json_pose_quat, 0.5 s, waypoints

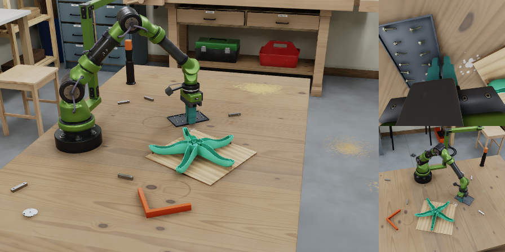R 363 251 21, 0 0 -100, 65 -76 0, 10. Camera 788 -1380 809, -23 87 -44, 97 25 -1
{"arm": {"position": [0.363, 0.251, 0.021], "rotation": [0.001, -0.937, -0.349, 0.000], "gripper": 0.010}}

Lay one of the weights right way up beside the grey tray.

{"arm": {"position": [0.376, 0.260, 0.056], "rotation": [-0.020, -0.887, -0.461, 0.021], "gripper": 0.052}}
